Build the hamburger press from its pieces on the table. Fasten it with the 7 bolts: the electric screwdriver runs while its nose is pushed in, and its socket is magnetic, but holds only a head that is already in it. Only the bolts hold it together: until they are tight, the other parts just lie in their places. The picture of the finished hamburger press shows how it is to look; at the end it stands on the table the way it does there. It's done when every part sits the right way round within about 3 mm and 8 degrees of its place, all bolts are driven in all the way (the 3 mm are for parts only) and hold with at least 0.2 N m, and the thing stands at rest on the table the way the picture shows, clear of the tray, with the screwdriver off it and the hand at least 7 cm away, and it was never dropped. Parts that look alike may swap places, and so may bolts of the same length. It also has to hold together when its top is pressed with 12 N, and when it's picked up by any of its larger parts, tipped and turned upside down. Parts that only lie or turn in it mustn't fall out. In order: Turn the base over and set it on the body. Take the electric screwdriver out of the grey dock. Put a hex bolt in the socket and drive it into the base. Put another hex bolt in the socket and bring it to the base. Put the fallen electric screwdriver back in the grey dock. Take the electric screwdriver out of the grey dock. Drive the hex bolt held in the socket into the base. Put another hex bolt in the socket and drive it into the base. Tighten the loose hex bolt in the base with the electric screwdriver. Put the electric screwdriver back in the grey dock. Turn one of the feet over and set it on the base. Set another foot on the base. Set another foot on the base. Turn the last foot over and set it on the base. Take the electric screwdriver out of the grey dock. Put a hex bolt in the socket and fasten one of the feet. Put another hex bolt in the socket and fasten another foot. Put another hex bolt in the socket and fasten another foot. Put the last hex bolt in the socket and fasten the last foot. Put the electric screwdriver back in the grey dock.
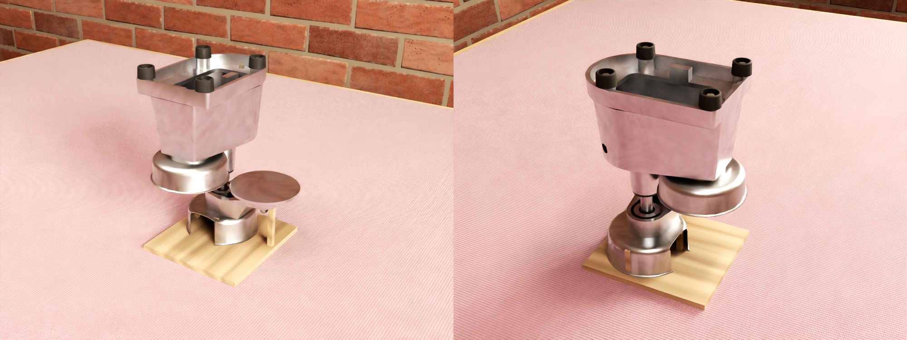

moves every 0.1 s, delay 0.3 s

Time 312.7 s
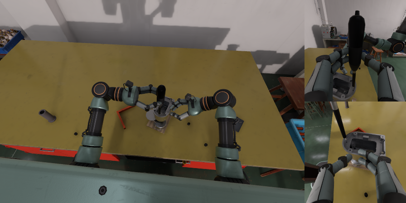C558 R525650329425564515520500598014t500484645i512515647m488515647e562631244 L505617327599504487487501401023t500520645i512480646m488480646e440631256

R490494492
R486496491
R484499491
R485500491
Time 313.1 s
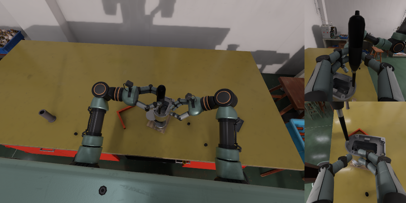C558 R523647327425564515520500598014t500484645i512515647m488515647e560631243 L505617327599504487487501401023t500520645i512480646m488480646e440631256

R488501493
R491502495
R495502497
R499501498
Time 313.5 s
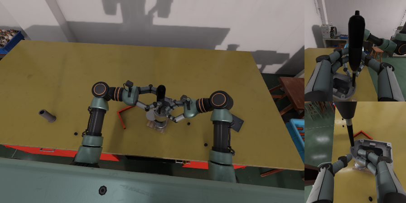C558 R518647324425564515520500598014t500484645i512515647m488515647e552631240 L505617327599504487487501401023t500520645i512480646m488480646e440631257

R501501499
hold
hold
hold
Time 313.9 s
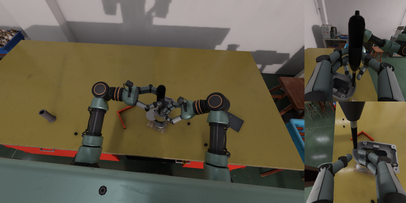C558 R516648323425564515520500598014t500484645i512515647m488515647e551631239 L505617327599504487487501401023t500520645i512480646m488480646e440631257

hold
hold
hold
R500500499
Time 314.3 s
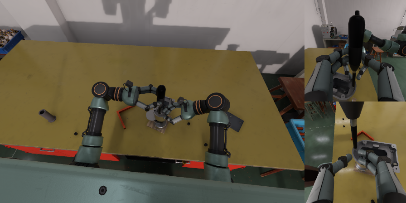C558 R516648323425564515520500598014t500484645i512515647m488515647e551631239 L505617327599504487487501401023t500520645i512480646m488480646e440631257

R500501499
hold
R500500498
hold
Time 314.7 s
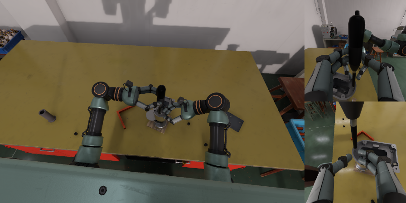C558 R516648323425564515520500598014t500484645i512515647m488515646e551631239 L505617327599504487487501401023t500520645i512480646m488480646e440631257

hold
R500501499
hold
hold
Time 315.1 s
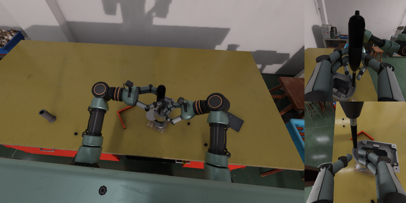C558 R516648323425564515520500598014t500484645i512515647m488515646e551631239 L505617327599504487487501401023t500520645i512480646m488480646e440631257

hold
hold
hold
hold
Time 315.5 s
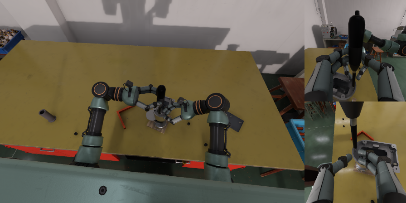C558 R516648324424564516520499598014t500484645i512515647m488515646e551631239 L505617327599504487487501401023t500520645i512480646m488480646e440631257

Rm500501501
hold
hold
hold
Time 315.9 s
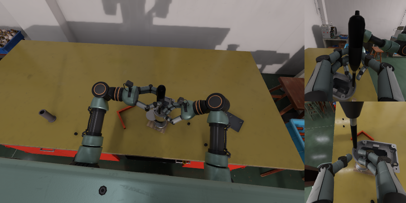C558 R516648324424564516520499598014t500484645i512515647m488515646e551631239 L505617327599504487487501401023t500520645i512480646m488480646e440631257

hold
hold
hold
hold
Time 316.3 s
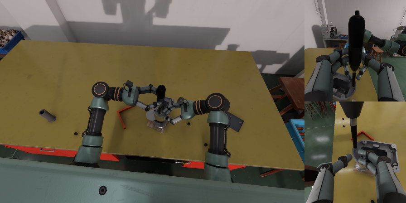C558 R516648324424564516520499598014t500484645i512515647m488515647e551631239 L505617327599504487487501401023t500520645i512480646m488480646e440631257

hold
hold
hold
hold
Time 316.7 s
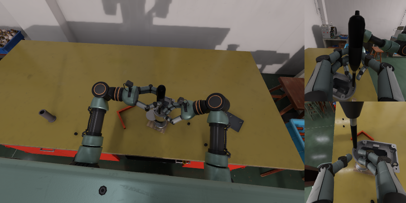C558 R516648324424564516520499598014t500484645i512515647m488515647e551631239 L505617327599504487487501401023t500520645i512480646m488480646e440631257

hold
R500502498
R500504498
Rm500501501 Lt500477490i500517494
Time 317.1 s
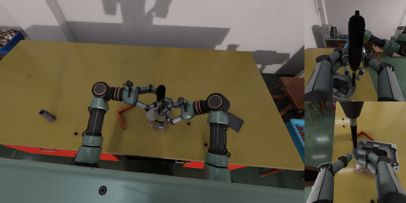C558 R516648324424564516520499598014t500484645i512515647m488515647e551631239 L505617327599504487487501401023t500520645i512480646m488480646e440631257

R500505498
Li500517494
Li500518494m500518494
L501500499t500490495i500511496m500511496
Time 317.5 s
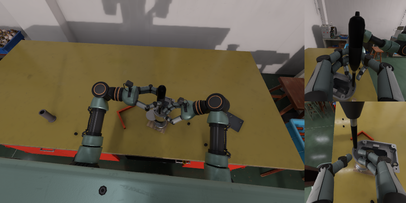C558 R516648324424563516520499598014t500484645i512515647m488515646e551631239 L505617327599504487487501401021t500518645i512481646m488481646e440631257

R499504499 Lt500495499i500507499m500507499
R500499499500500500500 L500499499t500496500i500506499m500506499
Lt500496500i500505499m500505499
Rm500502500 Lt500495499i500505499m500505499
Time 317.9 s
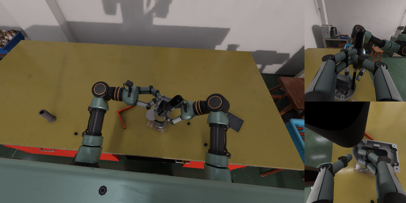C558 R516649324424563516520499598014t500484645i512515647m488514647e551631239 L505616327599504487487501401000t500497635i512498640m488498640e440631257

Rm500502500 Lt500495499i500505499m500505499
Lt500495499i500505499m500505499
Lt500495498i500506498m500506498
Lt500495498i500506498m500506498
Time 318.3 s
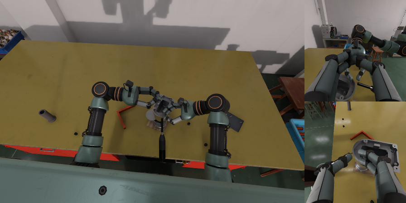C558 R516649323424563516520499598014t500484645i512515647m488515647e551631239 L505616327599504487487501401000t500493636i512502640m488503640e440631257

R500500500m500501500 Lt500498500i500503500m500504500
Lt500514510i500491507m500490507
Rm500501500 Lt500515509i500489507
hold
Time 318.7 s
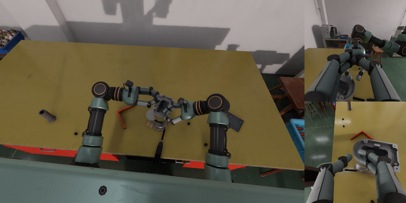C558 R516649324424563516520499598014t500484645i512515647m488516647e551631239 L505616327599504487487501401000t500490636i512507640m488507640e440631257

hold
hold
hold
Rm500501501 Lt500509504
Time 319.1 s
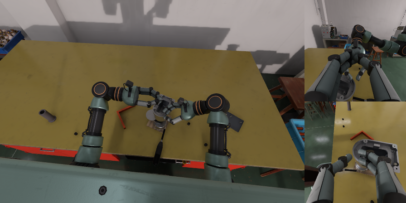C558 R516649324424563516520499598014t500484645i512515647m488515646e551631239 L505616327599504487487501401000t500496641i512503644m488503644e440631257

hold
hold
hold
hold
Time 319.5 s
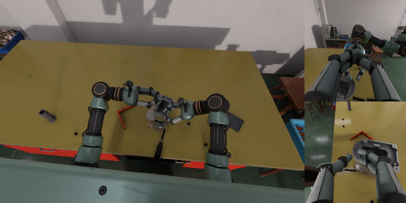C558 R516649324424563516520499598014t500484645i512515647m488515646e551631239 L505616327599504487487501401000t500496642i512504643m488504643e440631257

hold
hold
hold
hold
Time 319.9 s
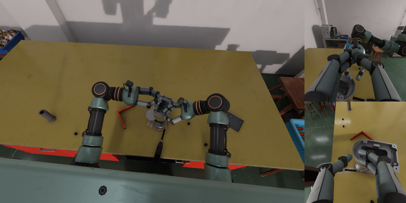C558 R516649324424563516520498598014t500484645i512515647m488515646e551631239 L505616327599504487487501401000t500499643i512501645m488501645e440631257

hold
Rm500502501 Li500496502
Lt500505502
Lt500503501i500498501m500498501
